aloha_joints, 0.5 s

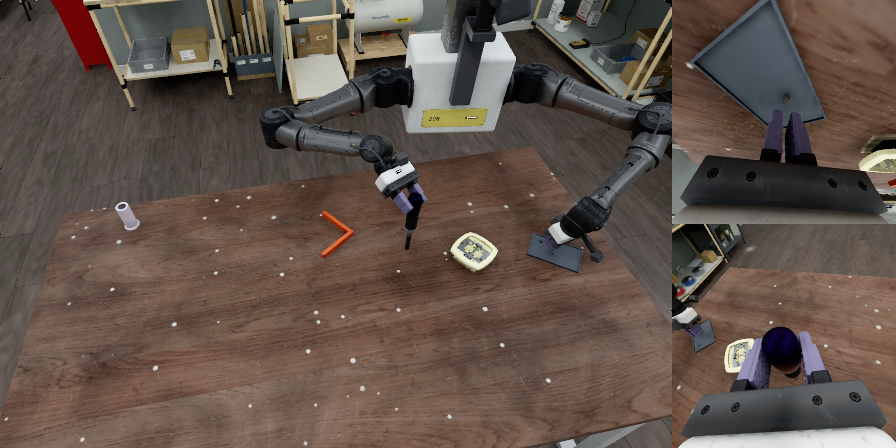R joints 85 65 -77 129 54 -44 -136, 525 -196 1028, 74 52 -43, 57 -82 0, 37. L joints 99 46 -118 100 107 -73 -111, 488 249 807, -24 -9 -97, 37 -93 0, 8. Torso joints 208. Base. Camera 1287 -385 1824, -66 -1 -75, 1 100 -2
[1.725, 0.803, -2.054, 1.749, 1.873, -1.272, -1.940, 0.09, 1.477, 1.132, -1.340, 2.244, 0.949, -0.762, -2.380, 0.39, 0.208, 0.000, 0.000, 0.000]

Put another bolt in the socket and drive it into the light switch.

[1.705, 0.799, -2.070, 1.751, 1.860, -1.235, -1.903, 0.10, 1.483, 1.132, -1.338, 2.242, 0.958, -0.764, -2.384, 0.29, 0.206, 0.000, 0.000, 0.000]
